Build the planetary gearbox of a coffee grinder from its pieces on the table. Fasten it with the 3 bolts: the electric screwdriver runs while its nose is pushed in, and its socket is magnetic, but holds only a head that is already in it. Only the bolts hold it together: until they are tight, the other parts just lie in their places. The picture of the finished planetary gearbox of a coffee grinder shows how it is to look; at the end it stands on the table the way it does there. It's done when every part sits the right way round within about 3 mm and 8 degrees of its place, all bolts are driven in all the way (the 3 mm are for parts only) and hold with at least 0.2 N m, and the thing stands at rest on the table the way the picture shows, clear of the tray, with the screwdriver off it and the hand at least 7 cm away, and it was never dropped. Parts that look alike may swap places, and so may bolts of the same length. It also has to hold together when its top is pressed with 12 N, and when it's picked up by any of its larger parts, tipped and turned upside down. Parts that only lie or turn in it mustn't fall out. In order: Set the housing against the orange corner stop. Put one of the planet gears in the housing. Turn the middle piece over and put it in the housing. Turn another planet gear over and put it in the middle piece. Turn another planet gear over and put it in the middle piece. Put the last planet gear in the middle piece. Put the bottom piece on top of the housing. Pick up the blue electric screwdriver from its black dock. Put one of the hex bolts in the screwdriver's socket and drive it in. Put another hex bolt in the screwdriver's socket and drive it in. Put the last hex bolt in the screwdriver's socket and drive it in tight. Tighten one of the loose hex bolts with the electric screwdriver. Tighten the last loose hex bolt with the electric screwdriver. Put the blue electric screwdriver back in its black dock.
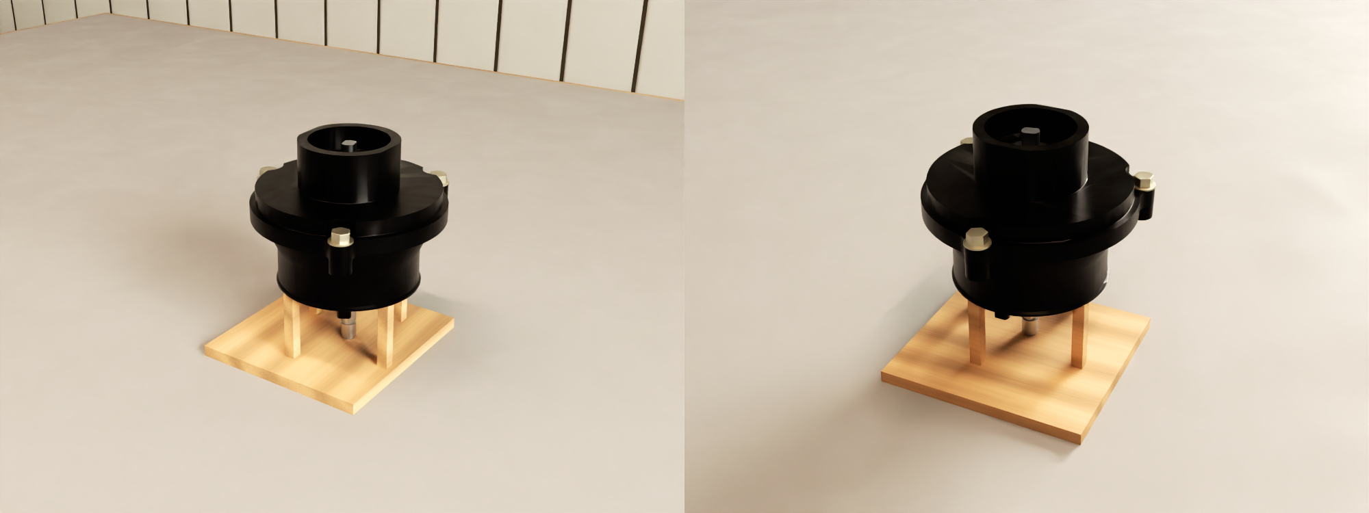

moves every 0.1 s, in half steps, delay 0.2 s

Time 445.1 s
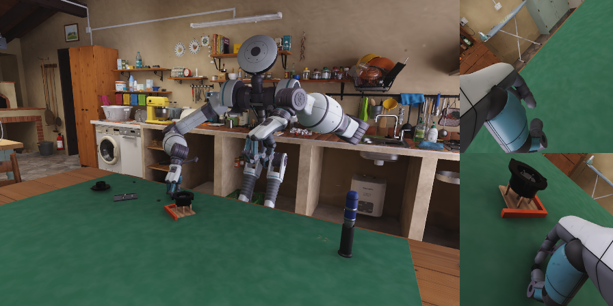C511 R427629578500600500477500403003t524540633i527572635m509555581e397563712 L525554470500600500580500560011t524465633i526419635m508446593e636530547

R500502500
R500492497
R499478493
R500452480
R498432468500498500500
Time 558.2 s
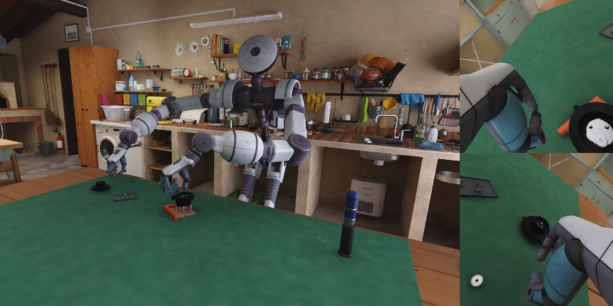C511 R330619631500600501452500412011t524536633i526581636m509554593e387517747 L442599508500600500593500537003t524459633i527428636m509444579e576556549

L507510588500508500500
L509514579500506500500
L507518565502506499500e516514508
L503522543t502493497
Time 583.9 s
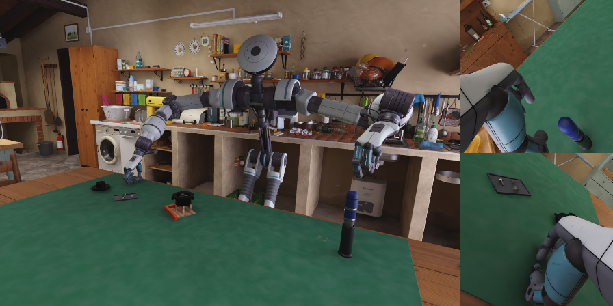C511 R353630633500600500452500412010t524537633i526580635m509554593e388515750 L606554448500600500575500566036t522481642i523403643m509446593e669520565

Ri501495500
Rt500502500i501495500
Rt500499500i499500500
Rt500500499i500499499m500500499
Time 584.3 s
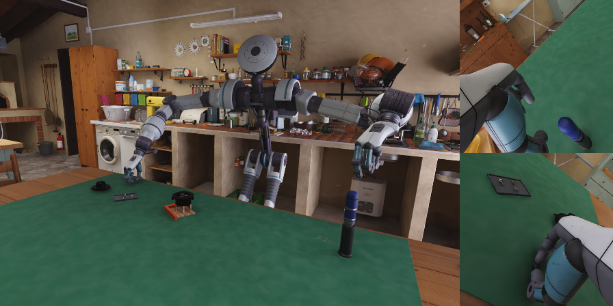C511 R353629633500600500452500412004t524540633i527574636m509554593e388515750 L606554448500600500575500566036t522481642i523403643m509446593e669520565

Rt500502498i500497498m500500496
hold
R500500500t501503499i501496499m500500496
Rm500500496
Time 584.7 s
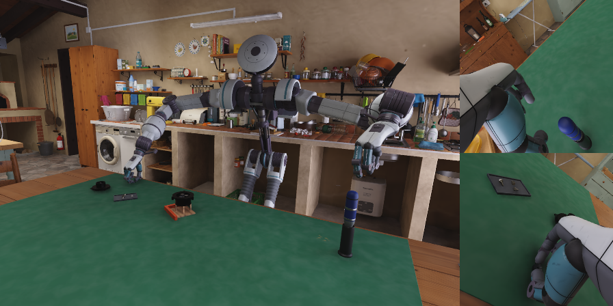C511 R353629633500600500452500412003t524540632i527573635m509555591e388515750 L606554448500600500575500566036t522481642i523403643m509446593e669520565

Rt501504500m500500496
Rt500505499i500495498m500500496
Rm500500496
Rt501506498i501494497m500500496
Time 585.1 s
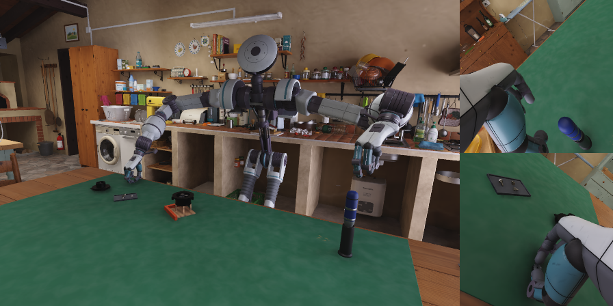C511 R353629633500600500452500412003t524540633i527573635m509555586e388515750 L606554448500600500575500566036t522481642i523403643m509446593e669520565

Rt501506498m500500496
hold
Rm500501497
hold
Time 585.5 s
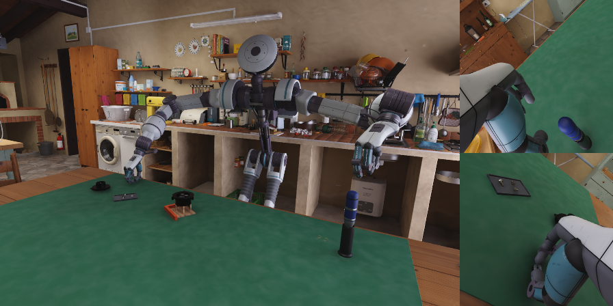C511 R353629633500600501452500412003t524541633i527573635m509555581e388515750 L606554448500600500575500566036t522481642i523403643m509446593e669520565

hold
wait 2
R502496499
R502486496
R506468488500496500500
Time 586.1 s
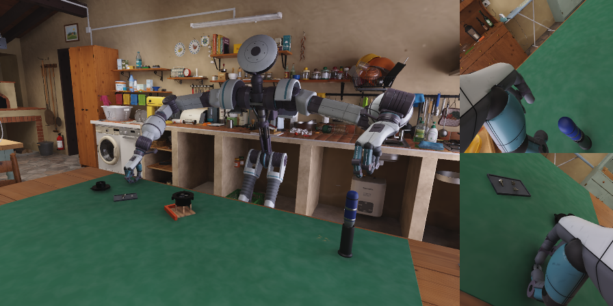C511 R353629633500600501452500412003t524541633i527573636m509556579e388515750 L606554448500600500575500566036t522481642i523403643m509446593e669520565

R514448479500492500500
R525442463500490500500
R538448445500484500500
R550462431500480500500
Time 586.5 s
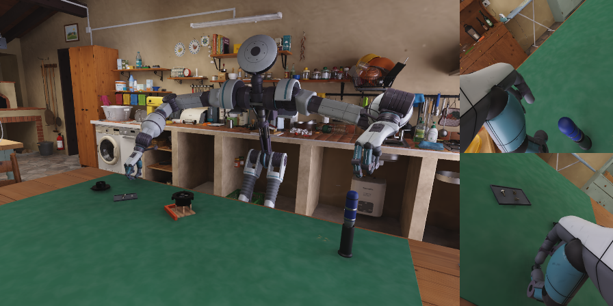C511 R355621630499600501456500410003t524541633i527573635m509556579e388512751 L606554448500600500575500566036t522481642i523403643m509446593e669520565

R556470419500476500500
R561478412502474499500
R564482413502474499500
R562482414499474498500
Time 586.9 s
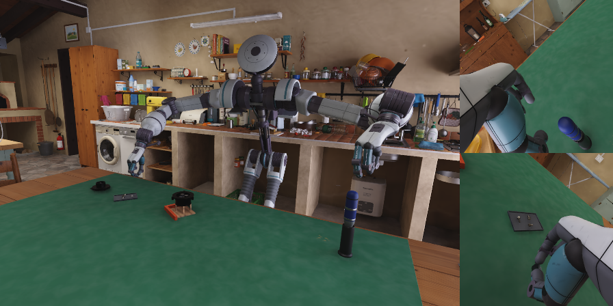C511 R366613614499600501470500405003t524541633i527573635m509556579e387518747 L606554448500600500575500566036t522481642i523403643m509446593e669520565

R562482414499474498500
R562482414500474500500e497552431
R562482414498474501500
R562480414497472500500
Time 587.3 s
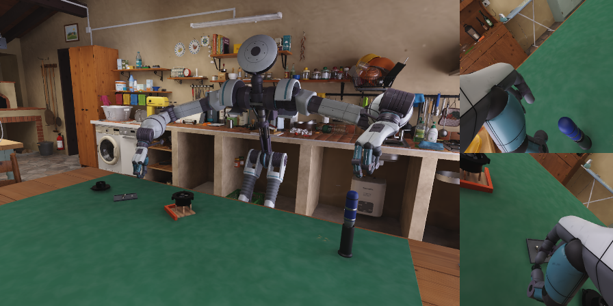C511 R379610596500600501489501401003t524541633i527573635m509556579e387532735 L606554448500600500575500566036t522481642i523403643m509446593e669520565

R565482414499474498500
R562482414500474500500
R564482413500474500500
R563480411500474500500
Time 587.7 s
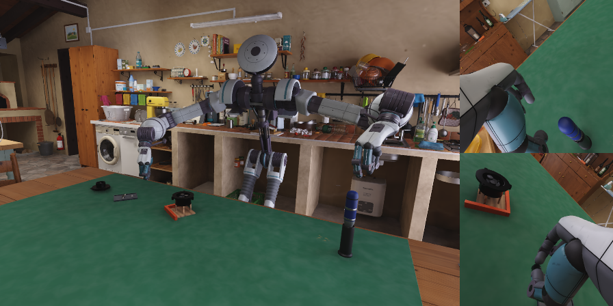C511 R392606577500600500509500400003t524541633i527573635m509556579e387542718 L606554448500600500575500566036t522481642i523403643m509446593e669520565

R565480411500474500500
R564482413500474500500e517518398
R564484413500474500500
R561486412498474501500
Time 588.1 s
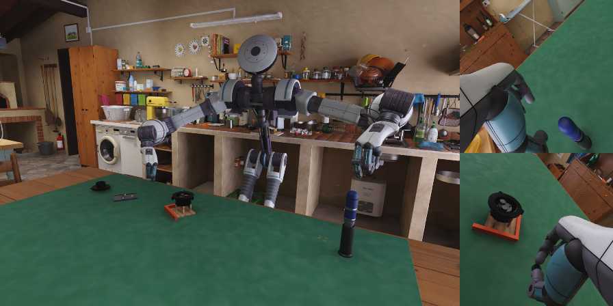C511 R406602558500600500528500404003t524541633i527573635m509556579e390550697 L606554448500600500575500566036t522481642i523403643m509446593e669520565

R562492414498474501500
R564494413500474500500
R564496413500474500500
R565498411500474500500t501506497i501494498
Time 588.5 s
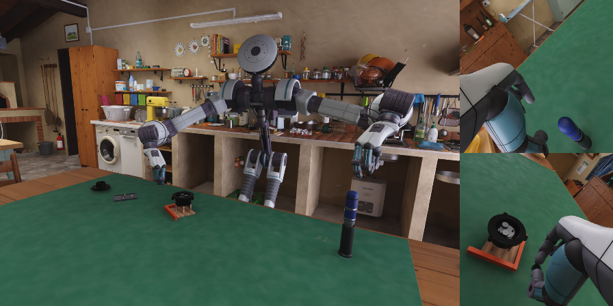C511 R419599539500600500546500411003t524541633i527573635m509556579e395553675 L606554448500600500575500566036t522481642i523403643m509446593e669520565

R564498413498474501500e546492396
R562496417498476501500
R555498424498478501500
R547500436499480498500
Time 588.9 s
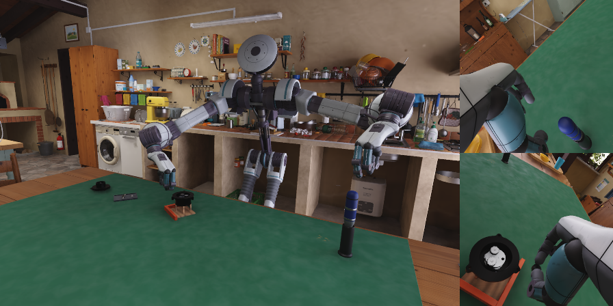C511 R432599520500600500563501422003t524540633i527572636m509556579e404553652 L606554448500600500575500566036t522481642i523403643m509446593e669520565

R531500455500486500500
R519500475498494501500
R507498489498498501500
hold
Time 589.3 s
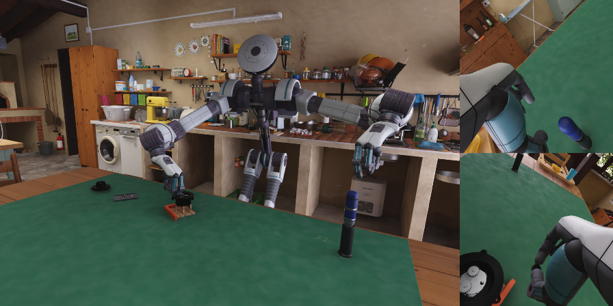C511 R441599508500600501572501431003t524540633i527572636m509556579e414551635 L606554448500600500575500566036t522481642i523403643m509446593e669520565

hold
hold
hold
hold
hold
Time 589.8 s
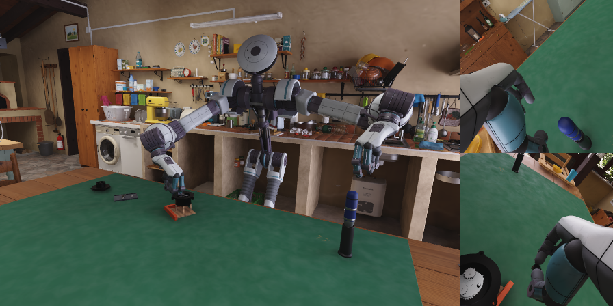C511 R442599507500600500572500431003t524540633i527572636m509556579e415551634 L606554448500600500575500566036t522481642i523403643m509446593e669520565

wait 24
Ri501494497
R501500507
R501502514500498500500
R505506532500496500500
R508508549500494500500
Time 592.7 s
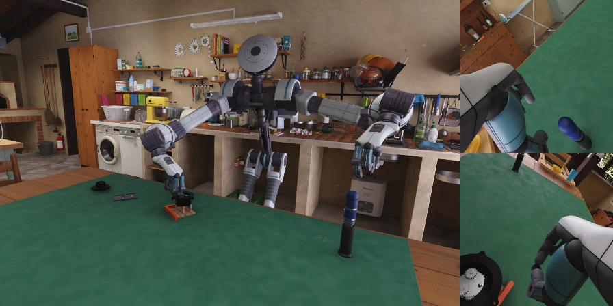C511 R442599508500600500572500431003t524540633i527572636m509556579e415551634 L606554448500600500575500566036t522481642i523403643m509446593e669520565

R509512567500492500500e467516556
R509514574502490499500
R507518568502490499500
R506522551
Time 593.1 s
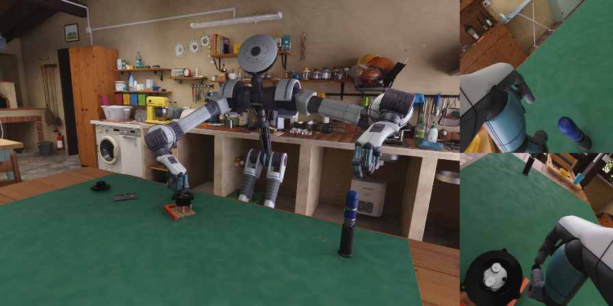C511 R443601520499600500576501435003t524540633i527572636m509556579e410554643 L606554448499600500575500566036t522481642i523403643m509446593e669520565

R505522529502496499500
R503520513
R501514504
R501512502
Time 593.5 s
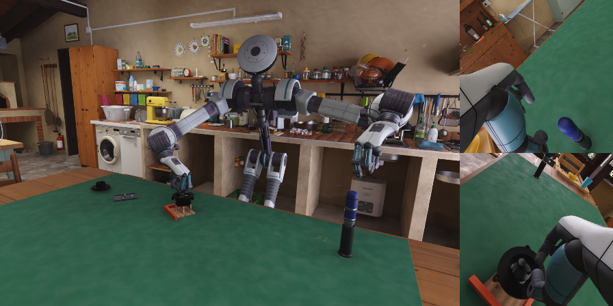C511 R445605529499600500579500438003t524540633i527572636m509556579e407557652 L606554448500600500575501566036t522481642i523403643m509446593e669520565

hold
hold
R500500500
hold
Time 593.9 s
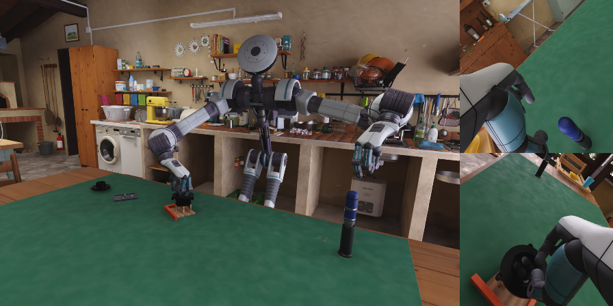C511 R445607529500600500579501438003t524540633i527572636m509556579e407558653 L606554448500600500575500566036t522481642i523403643m509446593e669520565

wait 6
R500502500
R498504501
R498506501
hold
R500502500
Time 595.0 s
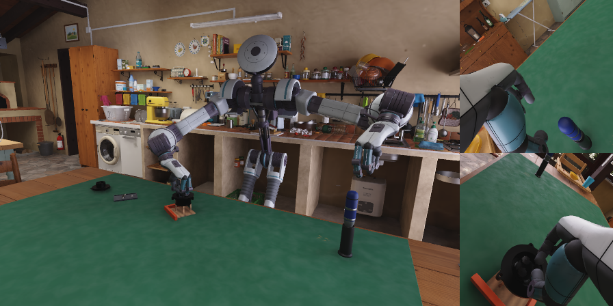C511 R445608529500600500579501438003t524540633i527572636m509556579e407559653 L606554448500600500575500566036t522481642i523403643m509446593e669520565

hold
R502502499
hold
R500502500
R498502501
R500504500
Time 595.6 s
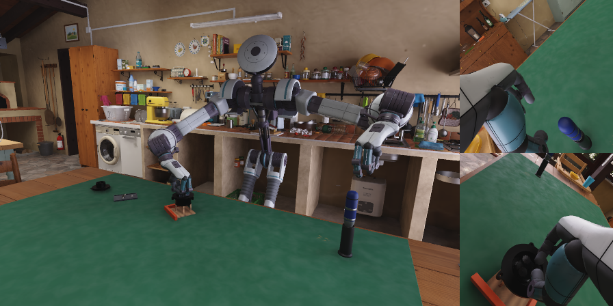C511 R445608529500600500579501438003t524540633i527572636m509556579e407559653 L606554448500600500575500566036t522481642i523403643m509446593e669520565

hold
R500502500
R499502498
R499504498
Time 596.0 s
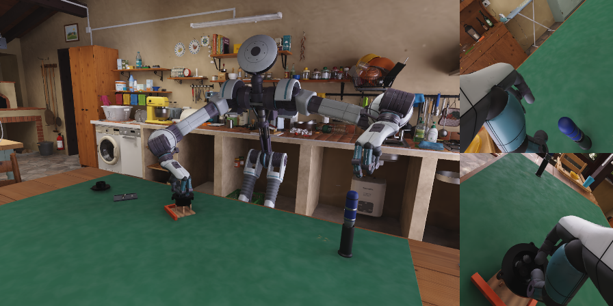C511 R445609529500600500579501438003t524540633i527572636m509556579e407559653 L606554448500600500575500566036t522481642i523403643m509446593e669520565

R500504500
R500504500
R500504500
hold
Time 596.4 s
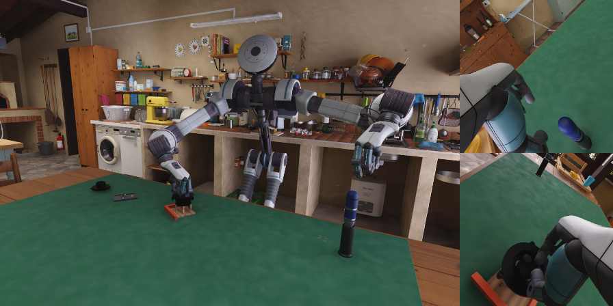C511 R445610529500600500579501438003t524540633i527572636m509556579e407559653 L606554448500600500575500566036t522481642i523403643m509446593e669520565

R500504500
hold
R500500500
hold
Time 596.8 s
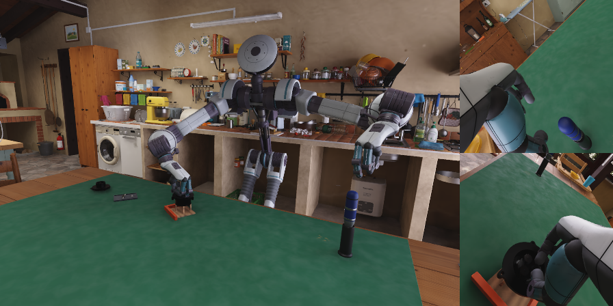C511 R445610529500600500579500438003t524540633i527572636m509556579e408560653 L606554448500600500575500566036t522481642i523403643m509446593e669520565

hold
hold
hold
hold
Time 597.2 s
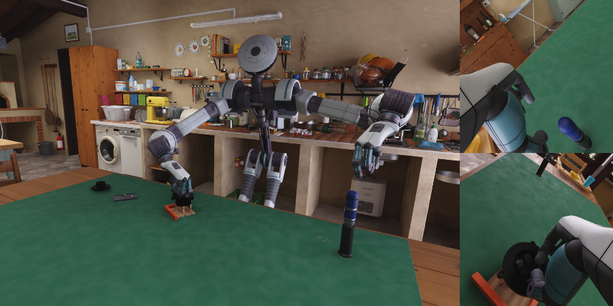C511 R445610529500600500579500438003t524540633i527572636m509556579e408560653 L606554448500600500575500566036t522481642i523403643m509446593e669520565

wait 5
Rt500504498i500496498
Rt500501500i500499500
Rt500499500i500501500
hold
Rt500498500i500502500
Rt500498500i500502500
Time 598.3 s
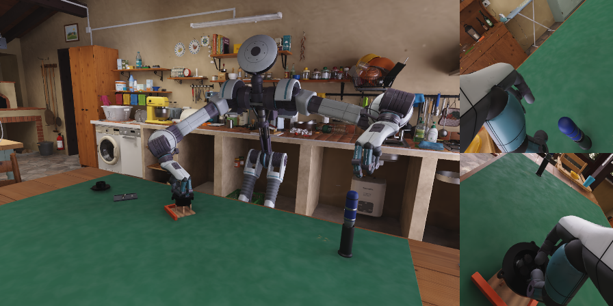C511 R445610529500600500579501438003t524540634i527572636m509556579e408560653 L606554448500600500575500566036t522481642i523403643m509446593e669520565

Rt500496500i499505500
Rt500497500i499506500
Rt500499500
Ri499504501
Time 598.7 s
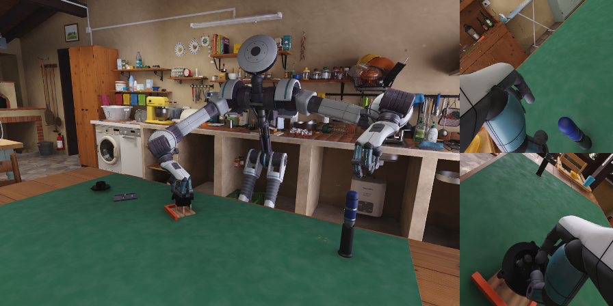C511 R445610529500600500579501438008t524537633i527575635m509556579e408560653 L606554448500600500575500566036t522481642i523403643m509446593e669520565

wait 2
R500500500i500502501
R500492500
R500482500
R499466498m500499503
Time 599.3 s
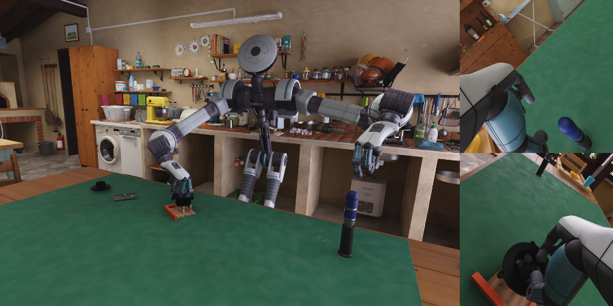C511 R445610529500600500579500438010t524537633i526578635m509556579e407560653 L606554448500600500575500566036t522481642i523403643m509446593e669520565

R500460500i500499500m500499508
R500472500t500501500i500499499m500498509
Rm500499509
Rm500500507
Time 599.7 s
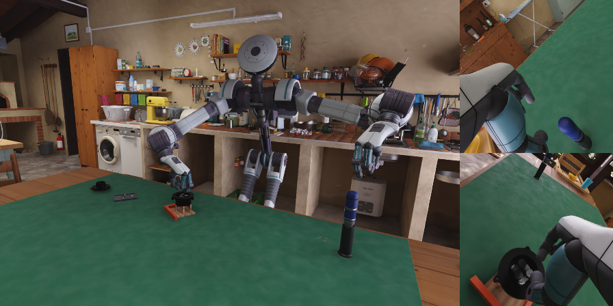C511 R445603529499600500579501438010t524537633i526580636m509554584e406557653 L606554448500600500575500566036t522481642i523403643m509446593e669520565

hold
hold
hold
hold
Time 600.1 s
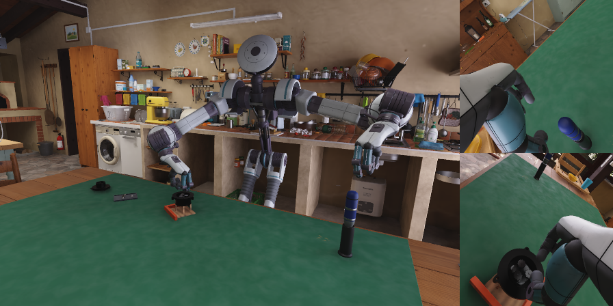C511 R445603529500600500579501438009t524537633i526579635m509554592e406557652 L606554448500600500575500566036t522481642i523403643m509446593e669520565

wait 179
R492496503
R483492508500502500500
R464488515500506500500
R447488523500510500500
R428490531500516500500
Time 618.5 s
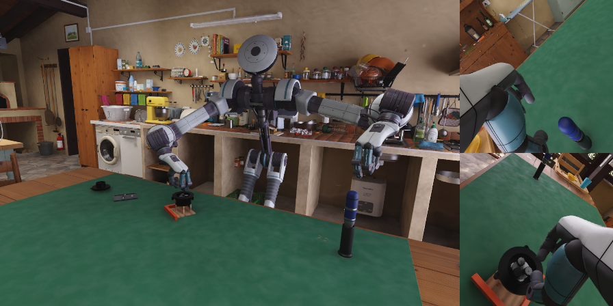C511 R442601530499600500578501437009t524537633i526579635m509554592e405557653 L606554448500600500575500566036t522481642i523403643m509446593e669520565

R413494535500520500500
R407498537500522500500e467486559
R408502538500520500500
R408504538500522500500
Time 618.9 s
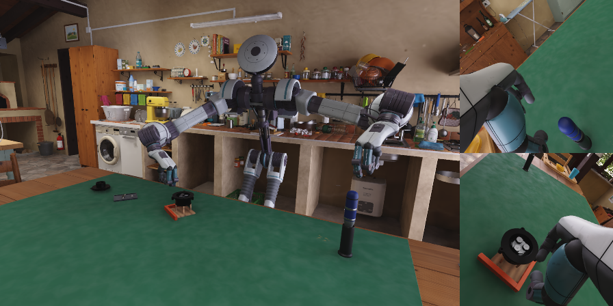C511 R426600537499600500569501428009t524537633i526579635m509554592e400555663 L606554448499600500575501566036t522481642i523403643m509446593e669520565

R404510539500522500500
R404514539500522500500
R407512537500522500500e481486550
R407512537500522500500
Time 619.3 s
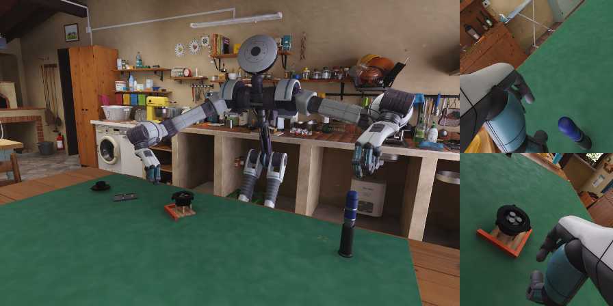C511 R409601545500600500559500419009t524537633i526579635m509554592e395553675 L606554448499600500575501566036t522481642i523403643m509446593e669520565

R404514539498524501500
R405516541501522502500
R407514540501522502500
R407516540500522500500
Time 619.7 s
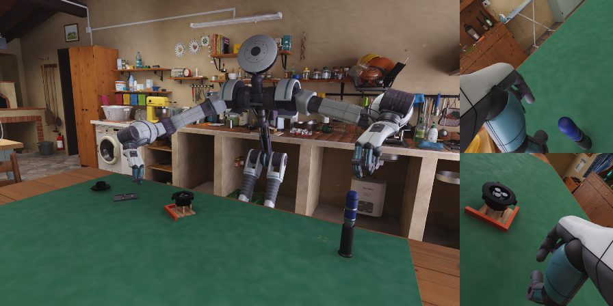C511 R386604554500600500542500409009t524537633i526579635m509554592e391551685 L606554448500600500575500566036t522481642i523403643m509446593e669520565

R405516541498524501500e490486536
R404514539498522501500
R405512538500522503500
R407516540501522502500
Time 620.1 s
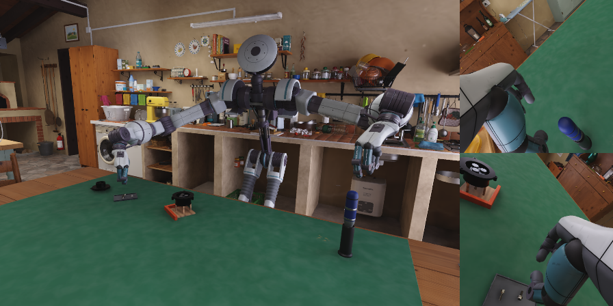C511 R366607563500600500527500404009t524537633i526579635m509554592e389549693 L606554448500600500575501566036t522481642i523403643m509446593e669520565

R402512540501524502500
R404514539500522500500
R408516538498522501500e495492509
R407514540500522503500
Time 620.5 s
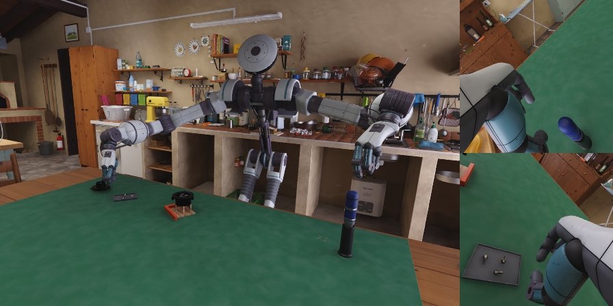C511 R345610572500600501510501401009t524537633i526579635m509554592e388547697 L606554448500600500575500566036t522481642i523403643m509446593e669520565

R403512542500524503500
R404512539501524502500
R407514537501522502500
R406514535500522503500
